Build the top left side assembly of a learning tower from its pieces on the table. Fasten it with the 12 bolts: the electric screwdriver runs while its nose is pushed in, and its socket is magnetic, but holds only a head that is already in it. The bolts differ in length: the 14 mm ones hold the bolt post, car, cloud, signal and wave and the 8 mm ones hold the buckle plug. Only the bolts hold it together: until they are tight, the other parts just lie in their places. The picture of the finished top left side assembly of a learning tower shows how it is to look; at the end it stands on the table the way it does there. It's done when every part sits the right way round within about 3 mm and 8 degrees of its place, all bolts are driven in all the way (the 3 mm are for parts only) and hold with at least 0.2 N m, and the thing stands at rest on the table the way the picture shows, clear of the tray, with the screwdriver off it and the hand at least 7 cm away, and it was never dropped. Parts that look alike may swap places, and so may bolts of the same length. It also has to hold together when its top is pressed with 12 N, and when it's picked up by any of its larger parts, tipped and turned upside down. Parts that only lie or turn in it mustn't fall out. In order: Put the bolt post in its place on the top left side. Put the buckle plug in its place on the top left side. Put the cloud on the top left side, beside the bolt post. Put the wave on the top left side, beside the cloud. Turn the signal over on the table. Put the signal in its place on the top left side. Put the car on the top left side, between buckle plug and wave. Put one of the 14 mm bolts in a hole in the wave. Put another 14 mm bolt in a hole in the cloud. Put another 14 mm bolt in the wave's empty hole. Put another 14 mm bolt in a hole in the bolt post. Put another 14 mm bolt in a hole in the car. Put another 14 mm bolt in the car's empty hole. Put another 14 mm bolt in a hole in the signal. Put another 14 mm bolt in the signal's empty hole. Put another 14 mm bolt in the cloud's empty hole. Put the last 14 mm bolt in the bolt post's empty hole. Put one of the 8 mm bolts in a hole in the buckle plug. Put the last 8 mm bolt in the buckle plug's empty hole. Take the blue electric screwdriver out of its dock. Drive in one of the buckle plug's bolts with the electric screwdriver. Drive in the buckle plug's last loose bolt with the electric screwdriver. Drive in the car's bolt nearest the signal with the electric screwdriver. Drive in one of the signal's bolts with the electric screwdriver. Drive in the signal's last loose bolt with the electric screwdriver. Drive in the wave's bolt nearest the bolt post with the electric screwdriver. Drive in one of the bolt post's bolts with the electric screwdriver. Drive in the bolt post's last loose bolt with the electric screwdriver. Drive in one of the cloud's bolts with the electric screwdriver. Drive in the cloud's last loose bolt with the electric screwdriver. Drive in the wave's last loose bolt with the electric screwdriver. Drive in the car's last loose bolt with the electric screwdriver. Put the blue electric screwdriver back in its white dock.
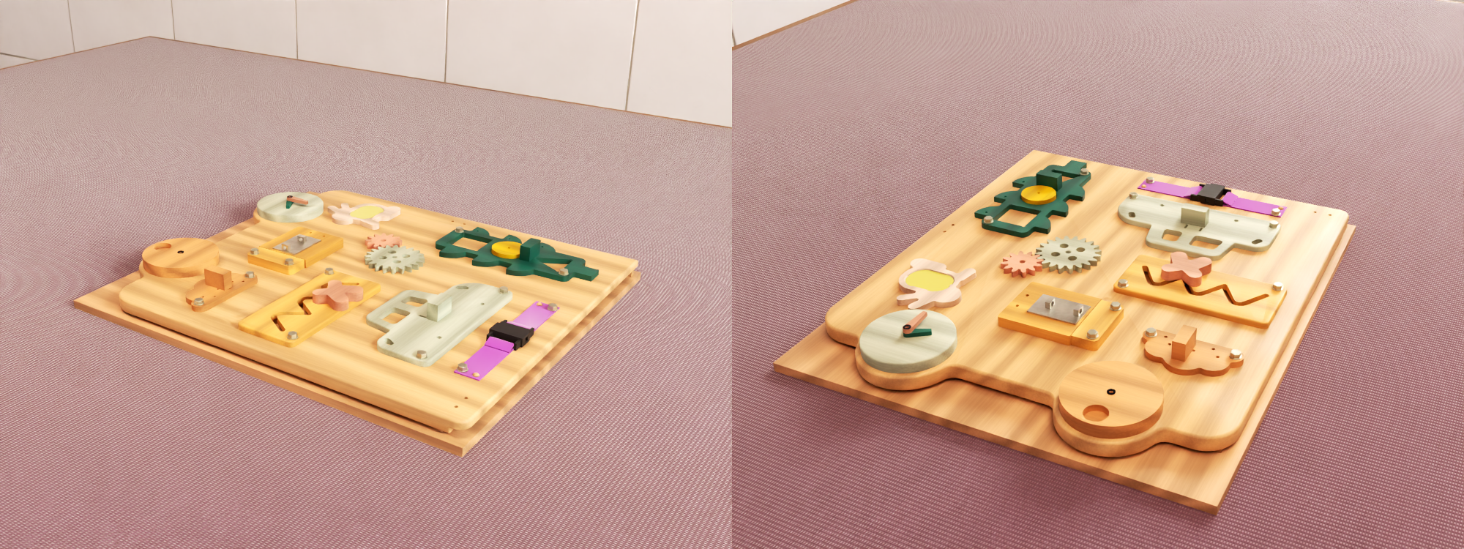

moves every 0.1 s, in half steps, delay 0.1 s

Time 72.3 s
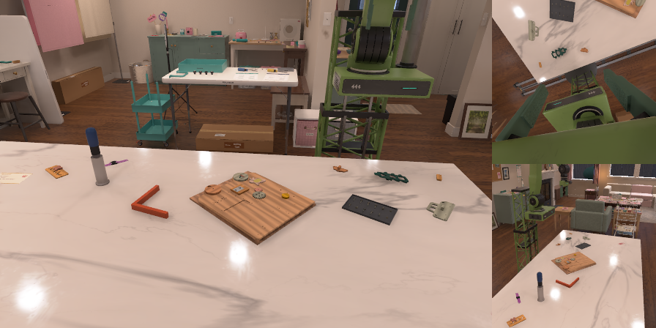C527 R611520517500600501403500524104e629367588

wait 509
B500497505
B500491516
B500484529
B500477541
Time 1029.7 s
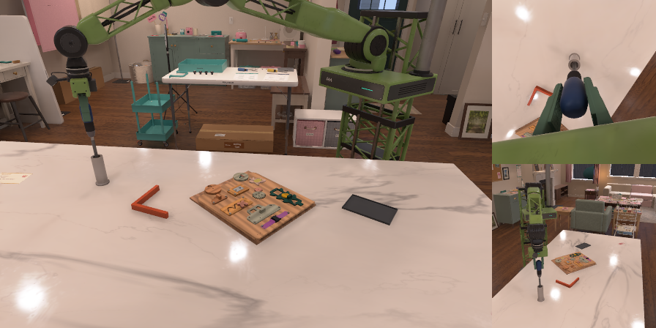C527 R370594503497600499461499592034e473492543

R500560500
R500554500
R501548502
R500536500
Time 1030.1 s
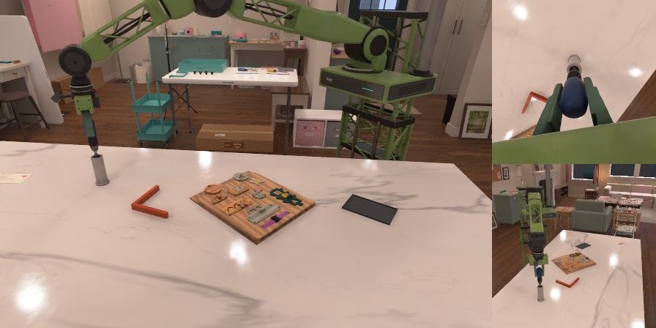C527 R371607503498600500461499592034e471499543

R500526500
R502518499
R502510499
R500504500
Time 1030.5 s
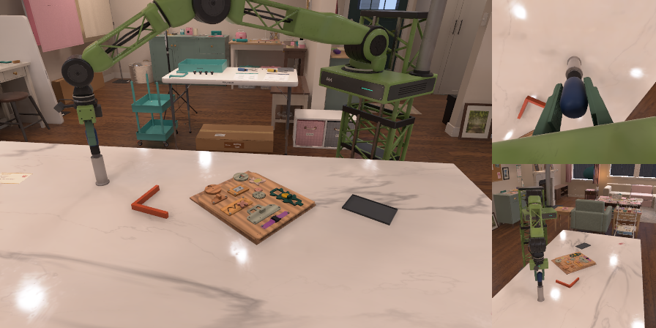C527 R370612503497600499461499592034e471502542

hold
R501502502
R500500500
hold
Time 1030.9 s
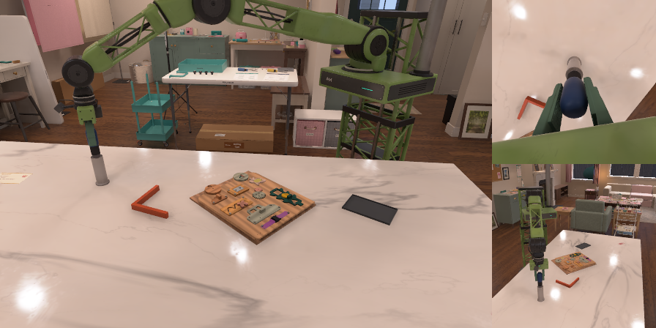C527 R371612503497600499461499592034e471502542

hold
hold
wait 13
R500502500500500500518
hold
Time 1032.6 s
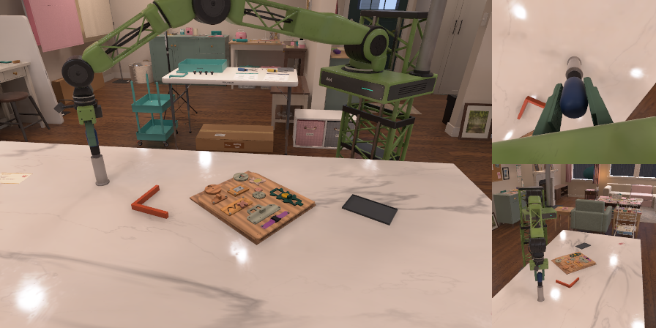C527 R370612503497600499461499592034e471502542

hold
hold
R500494500
R500484500
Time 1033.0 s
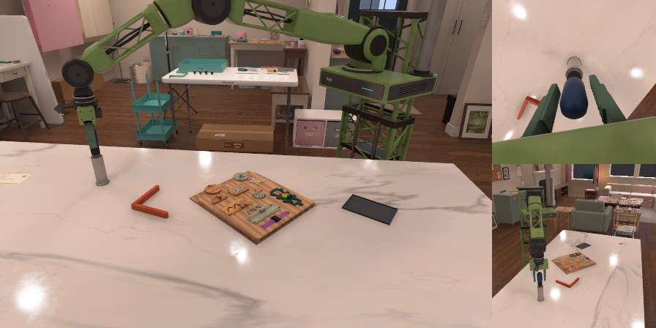C527 R370612503497600500461499592052e471502542

R501468502
R502448503
R502434503
R498428501
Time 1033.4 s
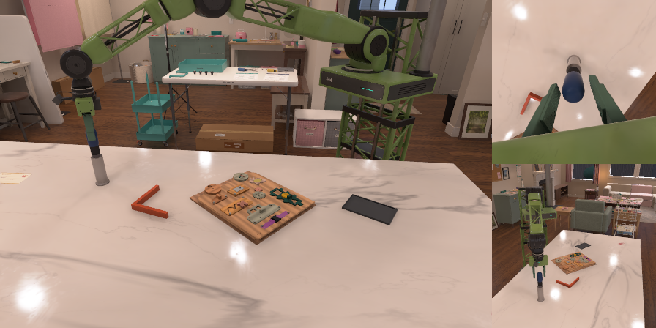C527 R371602504497600499461499592052e472495543

R497438499
R497456499
R497472499
hold
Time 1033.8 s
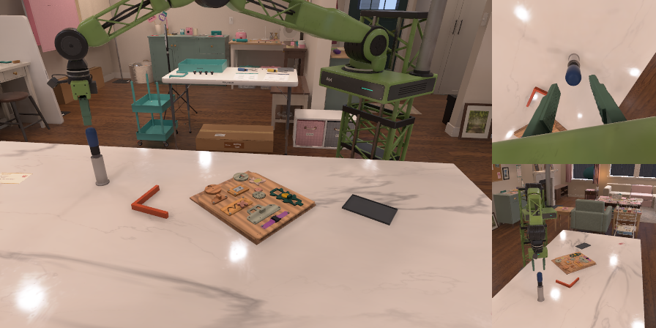C527 R370591504497600499461499592052e474490544

hold
hold
R500500500
hold
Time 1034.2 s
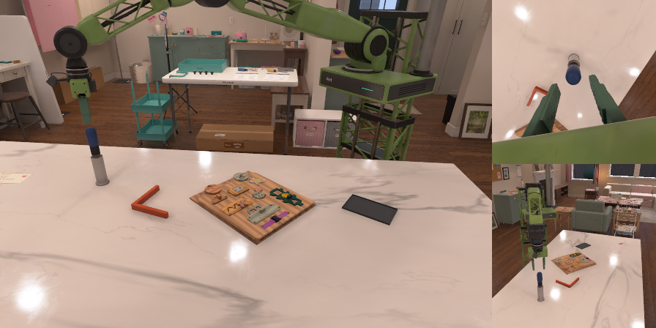C527 R370591504497600500461499592052e474490544

hold
hold
hold
hold
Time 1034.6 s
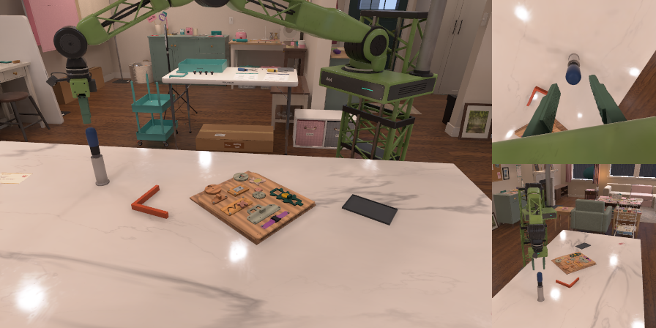C527 R370591504497600500461499592052e474490544

hold
hold
hold
hold
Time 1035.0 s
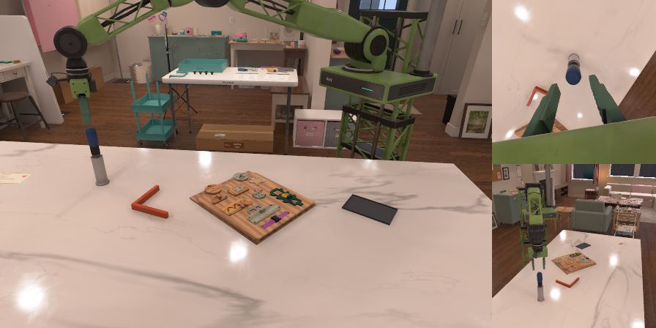C527 R370591504497600500461499592052e474490544

done
